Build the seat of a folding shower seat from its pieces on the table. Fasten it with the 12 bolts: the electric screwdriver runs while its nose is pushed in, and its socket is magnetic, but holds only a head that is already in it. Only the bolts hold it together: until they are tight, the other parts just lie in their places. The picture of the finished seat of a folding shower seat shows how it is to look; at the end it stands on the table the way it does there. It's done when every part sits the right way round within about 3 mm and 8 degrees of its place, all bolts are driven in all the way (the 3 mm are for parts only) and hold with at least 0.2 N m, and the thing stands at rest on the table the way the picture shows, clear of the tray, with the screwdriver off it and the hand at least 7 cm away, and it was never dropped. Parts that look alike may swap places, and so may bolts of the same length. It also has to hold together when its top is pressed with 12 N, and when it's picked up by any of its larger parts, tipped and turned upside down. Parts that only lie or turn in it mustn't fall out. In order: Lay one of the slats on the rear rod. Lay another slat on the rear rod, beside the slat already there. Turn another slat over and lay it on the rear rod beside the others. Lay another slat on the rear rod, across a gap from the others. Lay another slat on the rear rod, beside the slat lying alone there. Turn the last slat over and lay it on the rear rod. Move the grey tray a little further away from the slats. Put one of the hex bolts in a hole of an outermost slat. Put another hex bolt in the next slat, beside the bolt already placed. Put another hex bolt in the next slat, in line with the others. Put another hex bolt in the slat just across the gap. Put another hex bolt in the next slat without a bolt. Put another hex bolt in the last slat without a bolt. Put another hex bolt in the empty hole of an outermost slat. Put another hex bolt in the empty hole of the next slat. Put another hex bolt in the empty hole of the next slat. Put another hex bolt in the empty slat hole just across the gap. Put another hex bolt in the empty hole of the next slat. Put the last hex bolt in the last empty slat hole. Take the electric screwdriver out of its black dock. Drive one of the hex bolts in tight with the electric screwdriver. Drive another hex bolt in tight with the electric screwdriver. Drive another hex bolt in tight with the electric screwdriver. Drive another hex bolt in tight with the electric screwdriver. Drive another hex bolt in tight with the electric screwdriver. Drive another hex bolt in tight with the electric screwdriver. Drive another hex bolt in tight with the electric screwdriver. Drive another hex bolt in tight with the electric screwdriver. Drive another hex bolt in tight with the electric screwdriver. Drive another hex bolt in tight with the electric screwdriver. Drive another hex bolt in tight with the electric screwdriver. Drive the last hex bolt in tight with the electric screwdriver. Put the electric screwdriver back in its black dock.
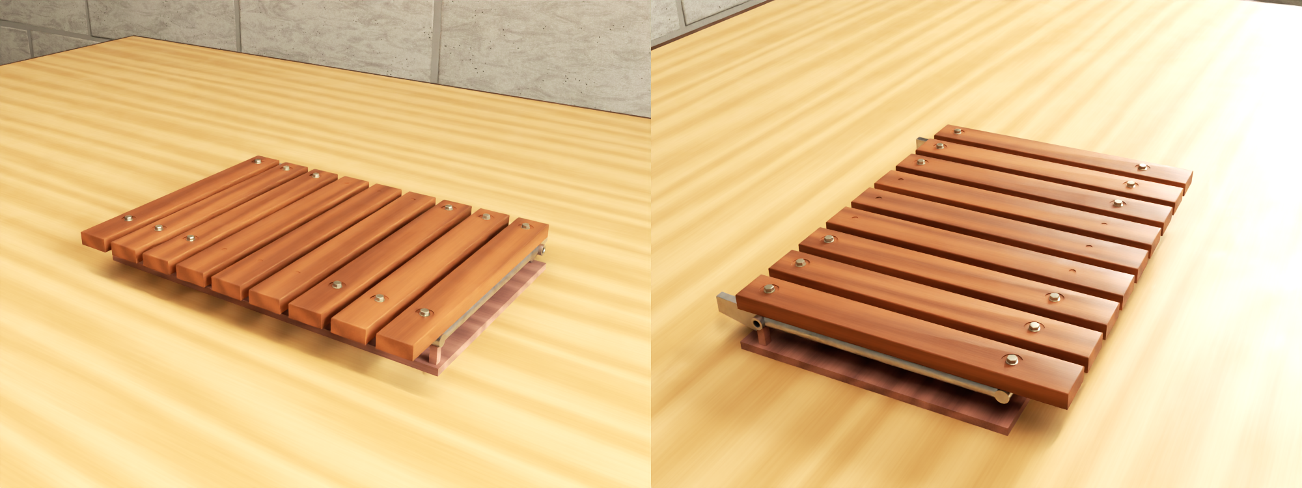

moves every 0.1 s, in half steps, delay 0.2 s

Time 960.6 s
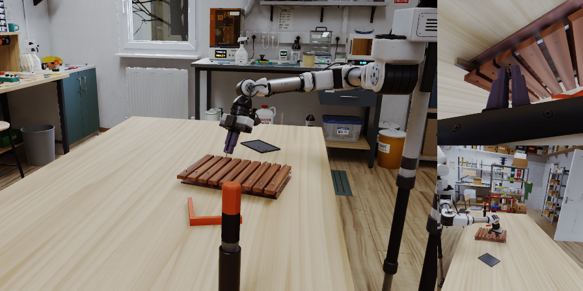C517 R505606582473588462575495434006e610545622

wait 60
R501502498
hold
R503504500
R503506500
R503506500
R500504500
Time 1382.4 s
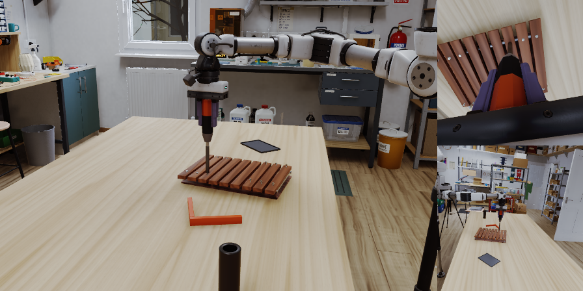C517 R489572541500600499407501538030e577516565

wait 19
R501500498
R501502498
hold
R502504501
hold
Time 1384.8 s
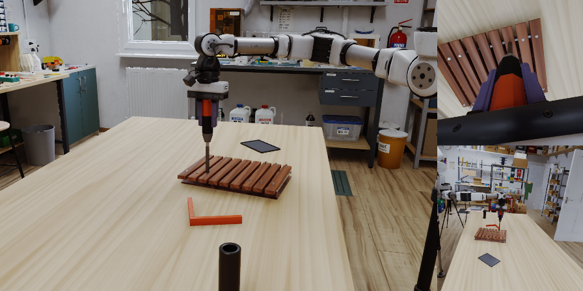C517 R489572541500600500407500538030e577516565

R500506500
R500506500
hold
hold
R502506501
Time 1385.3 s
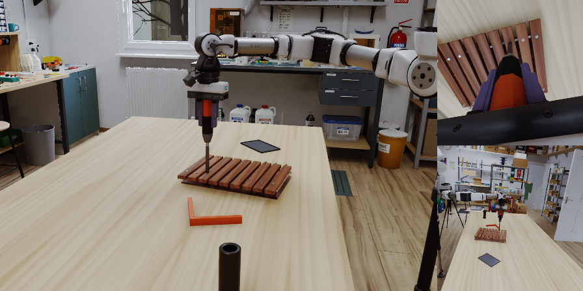C517 R489572541500600499407500538030e577516565

hold
hold
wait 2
R501506498
hold
R500508500
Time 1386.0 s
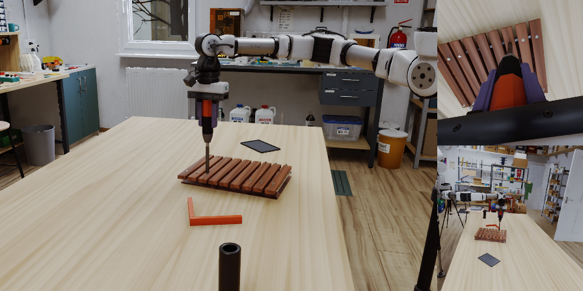C517 R490572541500600499407500538030e577516566

hold
hold
hold
hold
R500508500
